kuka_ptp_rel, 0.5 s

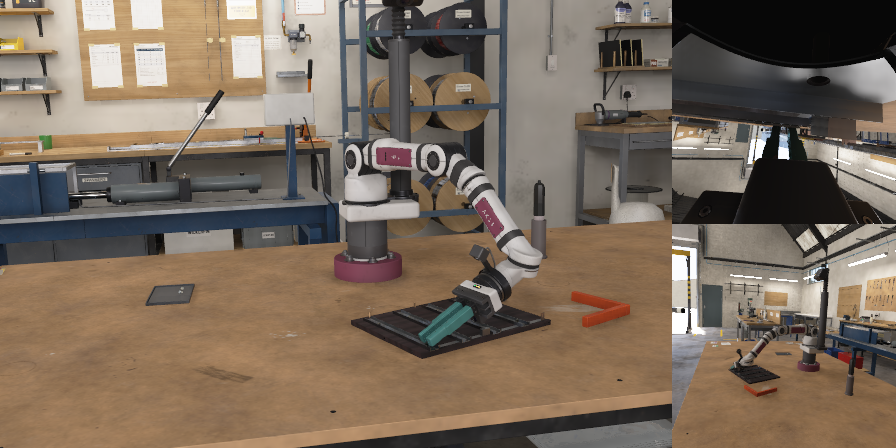R joints -21 81 54 -97 88 -75, 559 -17 27, 31 -85 -42, 94 35 -2, 11. Camera 1698 -378 447, -97 17 -18, 18 98 -3

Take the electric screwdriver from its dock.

PTP_REL {A1 -4.62, A2 -9.61, A3 8.93, A4 5.85, A5 1.68, A6 -4.17}
GRIP(14.1)
